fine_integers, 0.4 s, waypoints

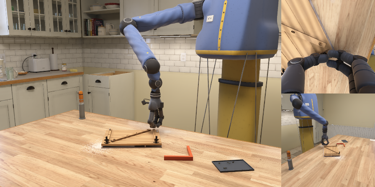R 647 4 48, 0 0 -100, -88 -47 0, 0, tips 0 -10 158, 15 8 160, -15 6 159. Base. Camera 1505 1152 523, -54 -82 -19, -83 55 0
64738,449,4817,-26909,16182,-6,0,0,-1037,15838,1517,790,16023,-1517,628,15935,0,0,0

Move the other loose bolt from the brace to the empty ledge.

64801,551,4335,-26973,16055,9,0,0,-940,15824,1517,617,15926,-1517,654,15951,-2,2,-2
